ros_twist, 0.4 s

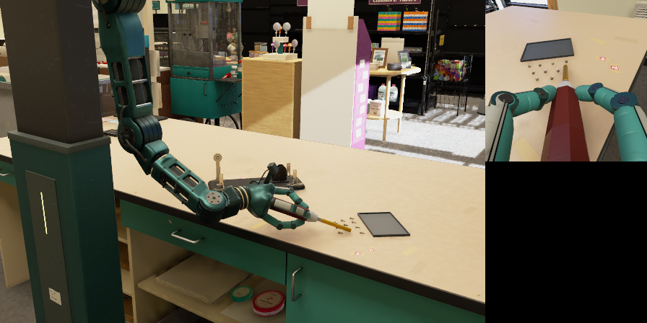R 296 -391 57, 58 -72 -37, -77 -34 -55, 24, tips 0 -21 152, 18 10 151, -16 9 152. Base. Camera -717 -969 543, 76 58 -28, 60 -80 -1

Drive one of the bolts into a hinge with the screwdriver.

twist: {linear: {x: 0.008, y: -0.015, z: 0.001}, angular: {x: 0.00, y: 0.00, z: 0.00}}
gripper: {position: 0.010}
thumb: {thumb_x: 0.000, thumb_y: 0.000, thumb_z: 0.003}
index: {index_x: 0.000, index_y: 0.000, index_z: 0.003}
middle: {middle_x: 0.000, middle_y: 0.000, middle_z: 0.000}
cmd_vel: {linear: {x: 0.000, y: 0.000}, angular: {z: 0.000}}
